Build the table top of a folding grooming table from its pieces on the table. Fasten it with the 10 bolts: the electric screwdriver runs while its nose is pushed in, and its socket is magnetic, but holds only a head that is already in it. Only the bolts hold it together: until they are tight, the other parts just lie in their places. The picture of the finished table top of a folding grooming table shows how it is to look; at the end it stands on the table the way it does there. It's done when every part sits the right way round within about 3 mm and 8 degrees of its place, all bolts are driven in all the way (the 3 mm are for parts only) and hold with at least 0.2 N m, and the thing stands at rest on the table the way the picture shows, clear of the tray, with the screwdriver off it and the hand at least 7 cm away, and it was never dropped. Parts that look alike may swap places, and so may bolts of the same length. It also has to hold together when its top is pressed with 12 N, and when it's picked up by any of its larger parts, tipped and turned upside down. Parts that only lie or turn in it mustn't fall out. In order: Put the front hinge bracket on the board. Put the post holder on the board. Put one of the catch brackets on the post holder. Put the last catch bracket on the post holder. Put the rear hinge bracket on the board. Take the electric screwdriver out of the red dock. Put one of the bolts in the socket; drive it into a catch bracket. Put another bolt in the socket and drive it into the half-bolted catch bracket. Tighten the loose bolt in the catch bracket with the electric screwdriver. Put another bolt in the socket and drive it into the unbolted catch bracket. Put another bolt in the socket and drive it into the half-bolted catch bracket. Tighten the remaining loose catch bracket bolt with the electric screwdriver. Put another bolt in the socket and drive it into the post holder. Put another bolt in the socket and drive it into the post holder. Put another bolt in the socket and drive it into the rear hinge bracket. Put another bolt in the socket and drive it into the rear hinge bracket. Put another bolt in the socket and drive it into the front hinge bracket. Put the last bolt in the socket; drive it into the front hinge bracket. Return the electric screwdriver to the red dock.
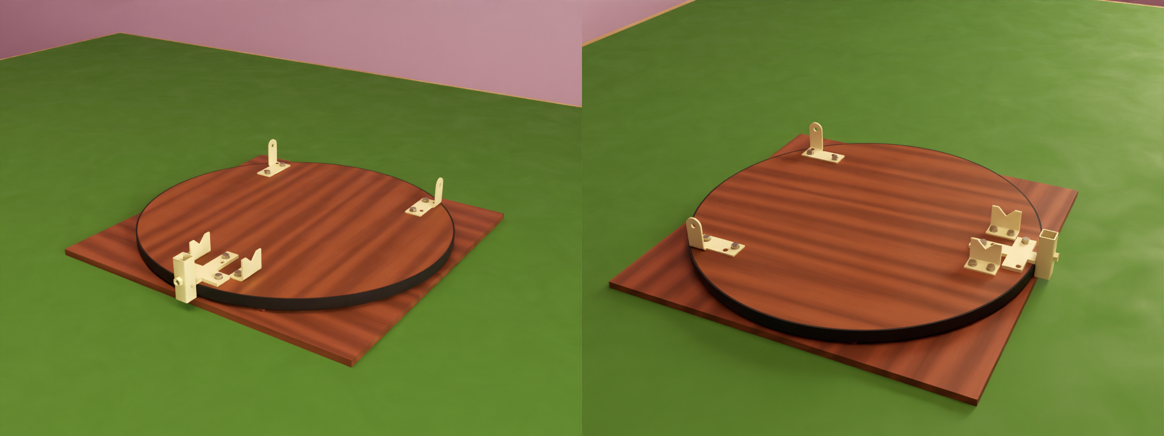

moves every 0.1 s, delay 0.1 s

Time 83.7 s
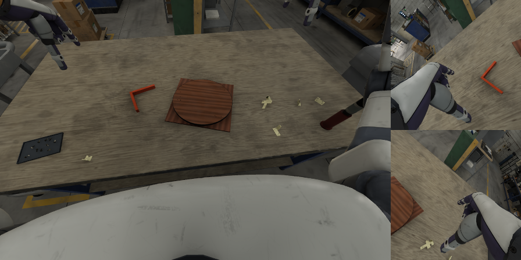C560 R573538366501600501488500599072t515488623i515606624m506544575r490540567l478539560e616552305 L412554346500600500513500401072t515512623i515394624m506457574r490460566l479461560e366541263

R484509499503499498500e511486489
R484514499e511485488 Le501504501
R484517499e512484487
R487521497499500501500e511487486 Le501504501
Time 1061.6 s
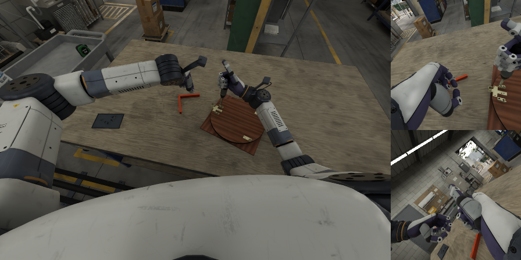C560 R523598369402491484486483598000t568594579i522537567m506532560r489529557l473536568e595618275 L499607365534594504513500401000t518463606i519443608m506457574r490460566l479461559e408560307

hold
hold
hold
Ri500501496r500503496
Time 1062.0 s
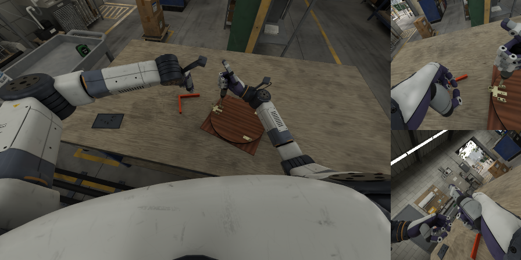C560 R523598369402491484486483597000t568594579i522536567m506531559r489529556l473536568e594618275 L499607365534594504513500401000t518463606i519443608m506457574r490460566l479461559e408560307

hold
hold
hold
hold
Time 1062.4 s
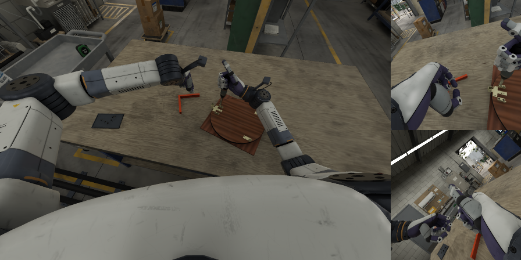C560 R523598369402491484486483598000t568594579i522537567m506532559r489529557l473536568e595618275 L499607365534594504513500401000t518463606i519443608m506457574r490460566l479461559e408560307

hold
hold
hold
R501503501
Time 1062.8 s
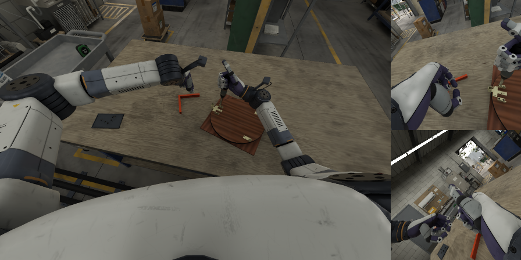C560 R523598369402491484486483598000t568594579i522537567m506532559r489529557l473536568e595618275 L499607365534594504513500401000t518463606i519443608m506457574r490460566l479461559e408560307

R501501500
R501500500
R501500500
hold
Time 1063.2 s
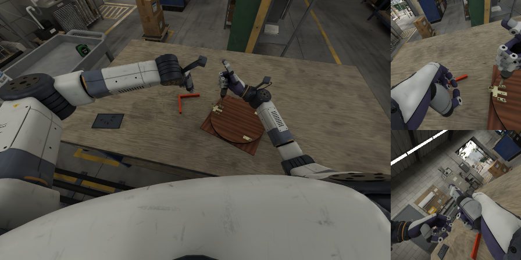C560 R523597369402491484486483598000t568594579i522537567m506532559r489529557l473536568e595618274 L499607365534594504513499401000t518463606i519443608m506457574r490460566l479461559e408560307

hold
hold
R500501500
hold
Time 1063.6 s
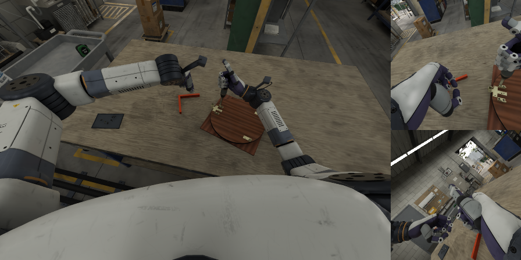C560 R523597369402490484486483598000t568594579i522537567m506532559r489529557l473536568e595618274 L499607365534594504513499401000t518463606i519443608m506457574r490460566l479461559e408560307

hold
hold
hold
hold
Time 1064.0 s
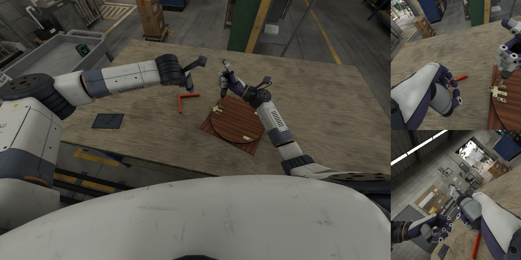C560 R523597369402490484486483598000t568594579i522537567m506532559r489529557l473536568e595618274 L499607365534594504513500401000t518463606i519443608m506457574r490460566l479461559e408560307

hold
hold
hold
hold
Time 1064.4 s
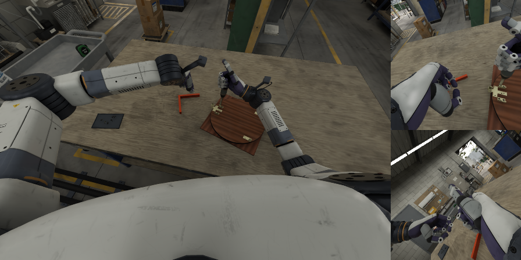C560 R523597369402490484486483598000t568594579i522537567m506532559r489529557l473536568e595618274 L499607365534594504513499401000t518463606i519443608m506457574r490460566l479461559e408560307

hold
hold
hold
hold
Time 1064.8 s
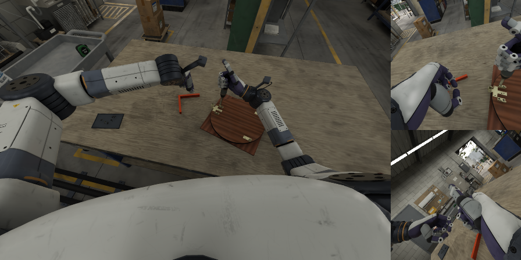C560 R523597369402490484486483598000t568594579i522537567m506532559r489529557l473536568e595618274 L499607365534594504513499401000t518463606i519443608m506457574r490460566l479461559e408560307

hold
hold
hold
hold
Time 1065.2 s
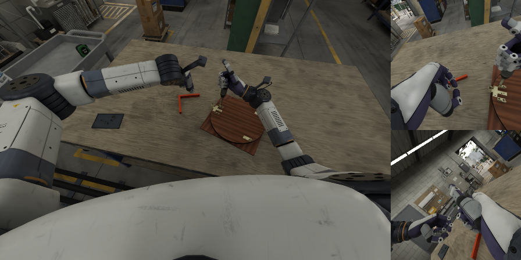C560 R523597369402490484486483598000t568594579i522537567m506532559r489529557l473536568e595618274 L499607365534594504513499401000t518463606i519443608m506457574r490460566l479461559e408560307

hold
hold
hold
hold
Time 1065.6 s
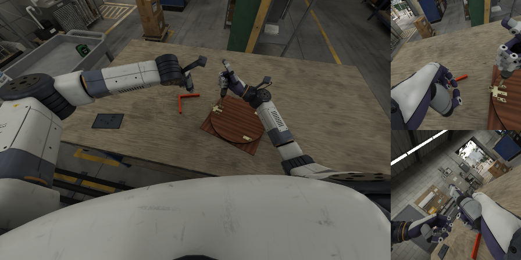C560 R523597369402490484486483598000t568594579i522537567m506532559r489529557l473536568e595618274 L499607365534594504513499401000t518463606i519443608m506457574r490460566l479461559e408560307

hold
hold
hold
hold
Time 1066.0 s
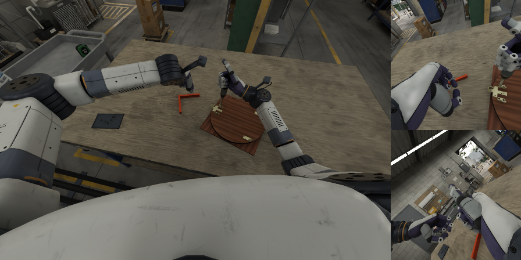C560 R523597369402490484486483598000t568594579i522537567m506532559r489529557l473536568e595618274 L499607365534594504513499401000t518463606i519443608m506457574r490460566l479461559e408560307

hold
hold
hold
hold
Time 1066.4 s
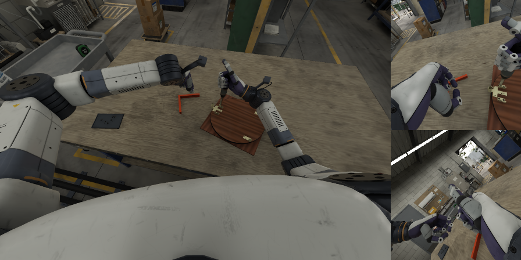C560 R523597369402490484486483598000t568594579i522537567m506532559r489529557l473536568e595618274 L499607365534594504513499401000t518463606i519443608m506457574r490460566l479461559e408560307

hold
hold
hold
hold
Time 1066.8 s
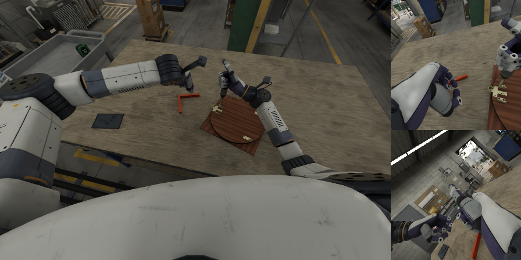C560 R523597369402490484486483598000t568594579i522537567m506532559r489529557l473536568e595618274 L499607365534594504513499401000t518463606i519443608m506457574r490460566l479461559e408560307

hold
hold
hold
hold
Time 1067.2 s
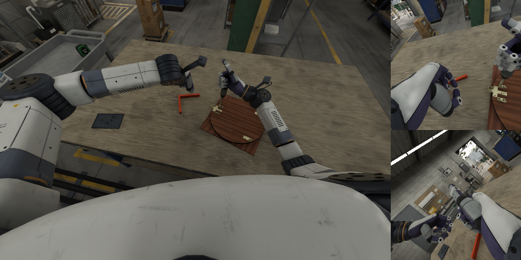C560 R523597369402490484486483598000t568594579i522537567m506532559r489529557l473536568e595618274 L499607365534594504513499401000t518463606i519443608m506457574r490460566l479461559e408560307

hold
hold
hold
hold
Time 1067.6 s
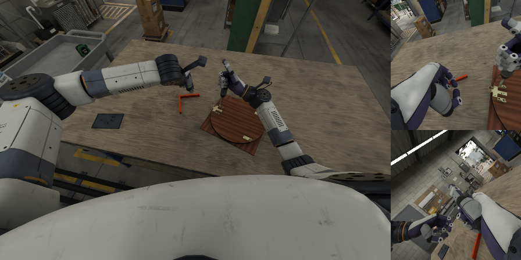C560 R523597369402490484486483598000t568594579i522537567m506532559r489529557l473536568e595618274 L499607365534594504513499401000t518463606i519443608m506457574r490460566l479461559e408560307

hold
hold
hold
hold
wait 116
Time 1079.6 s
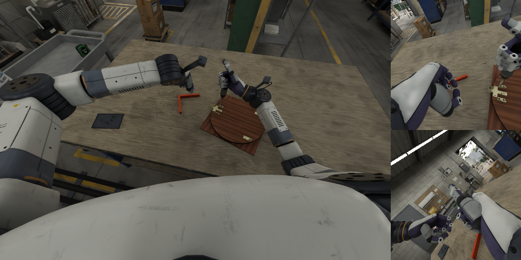C560 R523597369402490484486483598000t568594579i522537567m506532559r489529557l473536568e595618274 L499607365534594504513499401000t518463606i519443608m506457574r490460566l479461559e408560307

hold
hold
hold
hold
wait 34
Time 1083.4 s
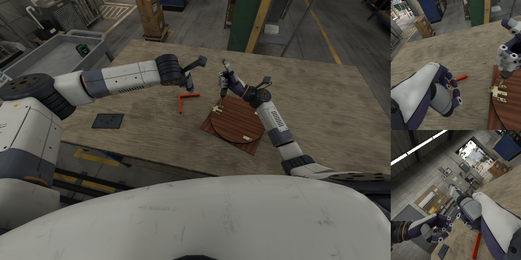C560 R523597369402490484486483598000t568594579i522537567m506532559r489529557l473536568e595618274 L499607365534594504513499401000t518463606i519443608m506457574r490460566l479461559e408560307

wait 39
R501499500
R501498500
R501495500
R500490500e507495502
R500479499
R500470499
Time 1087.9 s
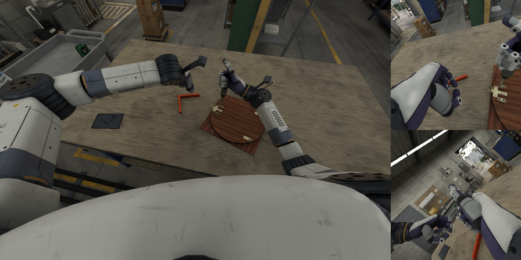C560 R523595369402490484486483598000t568594579i522537567m506532559r489529557l473536568e595618274 L499607365534594504513499401000t518463606i519443608m506457574r490460566l479461559e408560307

R500462500
R499458500
R499460499
R500465498e516482510
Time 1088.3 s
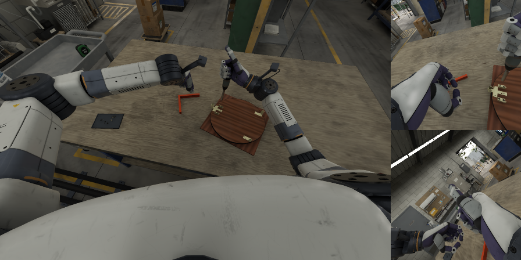C560 R523581369402490484486484598000t568594579i522537567m506532559r489529557l473536568e601612278 L499607365534594504513499401000t518463606i519443608m506457574r490460566l479461559e408560307

R500473499
R500479500
R500488500
hold
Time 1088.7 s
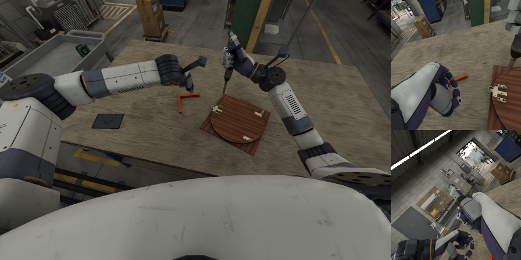C560 R523571368402490484486484598000t568594579i522537567m506532559r489529557l473536568e606607282 L499607365534594504513499401000t518463606i519443608m506457574r490460566l479461559e408560307

hold
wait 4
L498500501500499500500
L488501503499496500500
L471504507498490500500
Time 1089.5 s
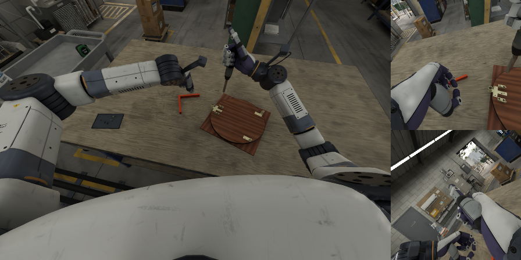C560 R523569368402490484486484598000t568594579i522537567m506532559r489529557l473536568e606606282 L499607365534594504513499401000t518463606i519443608m506457574r490460566l479461559e408560307

L450507511496483499500
L429510513495476499500e469511479
L412513511495470499500
L397515505495465500500
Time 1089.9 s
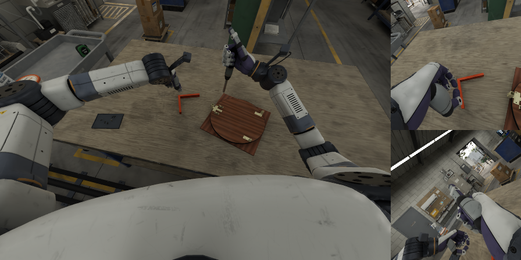C560 R523569368402490484486484598000t568594579i522537567m506532559r489529557l473536568e606606282 L480609370534594507535494406000t518463606i519443608m506457574r490460566l479461559e399562302

L388514496494463500500
L381513486495461502500e459508455
L380511476495460503500
L386508467496462505500
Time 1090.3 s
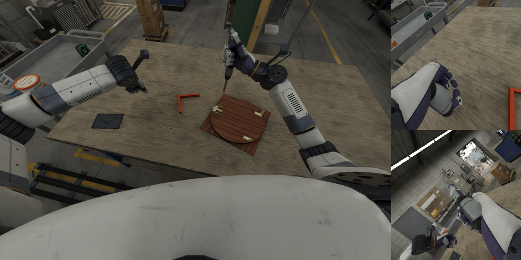C560 R523569368402490485486484598000t568594579i522537567m506532559r489529557l473536568e606606282 L436615369528595516576488436000t518463606i519443608m506457574r490460566l479461559e382566286

L398503463497465505500
L413500461498470506500
L433497466498476505500e485498469
L452497473498482505500
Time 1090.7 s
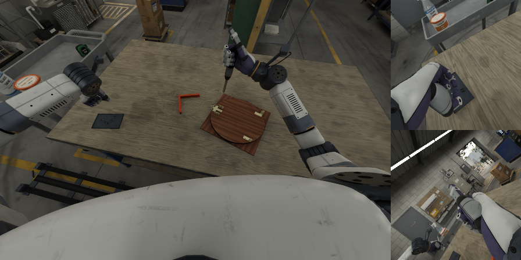C560 R523569368402490485486484598000t568594579i522537567m506532559r489529557l473536568e606606282 L393617356512597522598492481000t518463606i519443608m506457574r490460566l479461559e370565268

L472498484499490503500
L490499494500496502500
R500500500 L498499499
hold
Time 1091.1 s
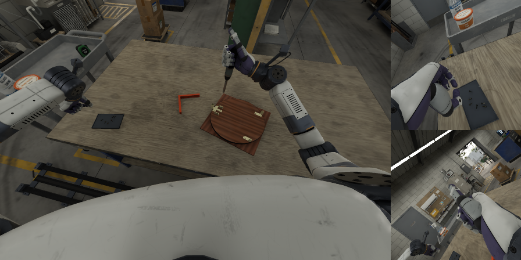C560 R523569368402490484486484598000t568594579i522537567m506532559r489529557l473536568e606606282 L378617348504597522600496498000t518463606i519443608m506457574r490460566l479461559e367565261

hold
hold
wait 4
L500503499
L501514497
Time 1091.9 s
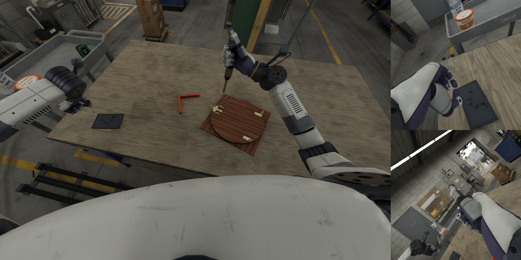C560 R523569368402490484486484598000t568594579i522537567m506532559r489529557l473536568e606607282 L378617348504597522600497498000t518463606i519443608m506457574r490460566l479461559e367565261

L501528494
L500539492
L499544492
L499542494
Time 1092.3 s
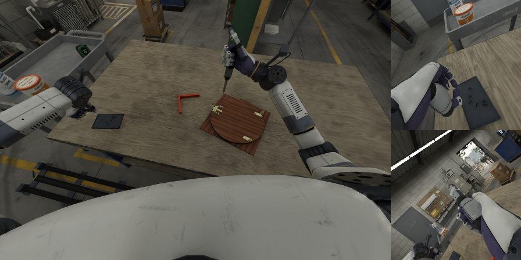C560 R523569368402490484486484598000t568594579i522537567m506532559r489529557l473536568e606606282 L378626346504597522600497498000t518463606i519443608m506457574r490460566l479461559e367568260

L500537496
L500528499
L499520500e502505503
L500511500
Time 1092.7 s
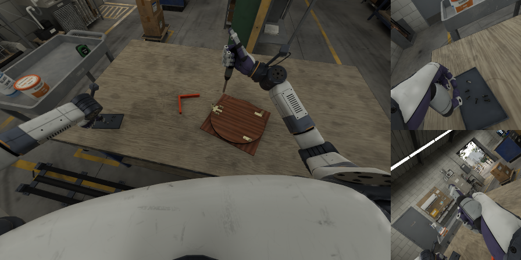C560 R523569368402490484486484598000t568594579i522537567m506532559r489529557l473536568e606606282 L378641345504597522600497498000t518463606i519443608m506457574r490460566l479461559e369574260

hold
hold
hold
hold
hold
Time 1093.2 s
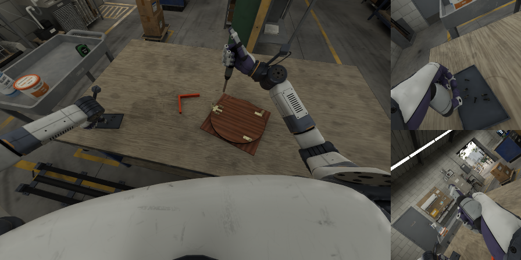C560 R523569368402490484486484598000t568594579i522537567m506532559r489529557l473536568e606606282 L378644345504597522600497498000t518463606i519443608m506457574r490460566l479461559e369574261

hold
hold
hold
hold
hold
hold
hold
hold
hold
hold
hold
hold
hold
hold
hold
Lt500501500i500499500
hold
Lt500499500i500501500
Lt500499500
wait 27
L500501501500499499500
L500505505500495498500
L500510510500492496500
L500514509500493497500
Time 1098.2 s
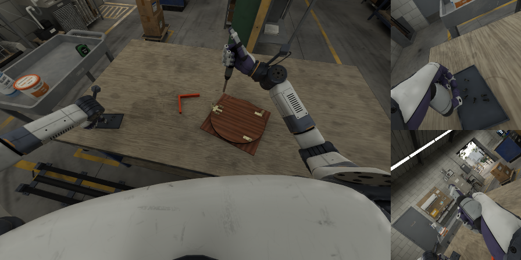C560 R523568368402490484486483598000t568594579i522537567m506532559r489529557l473536568e606606282 L378644346504597522600495501000t518462606i519444608m506457574r490460566l479461559e370574262

L500514504500496499500
L500509500
hold
L500500499500500500500
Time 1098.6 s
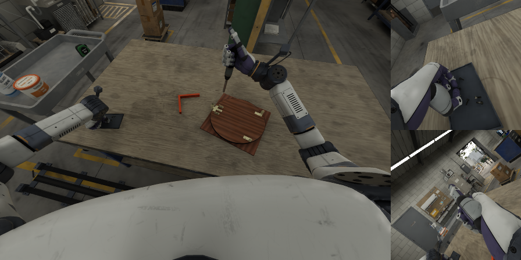C560 R523569368402490484486484598000t568594579i522537567m506532559r489529557l473536568e606606282 L378649348505597522599493508000t518462606i519444608m506457574r490460566l479461559e372577265

hold
L500500500
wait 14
L500501500
L500503500
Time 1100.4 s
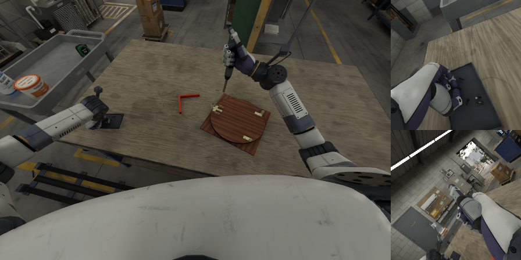C560 R523569368402490484486484598000t568594579i522537567m506532559r489529557l473536568e606606282 L378650348505597522599493508000t518462606i519444608m506457574r490460566l479461559e372577265

L500505500
L499506500
L499506500
L500505500
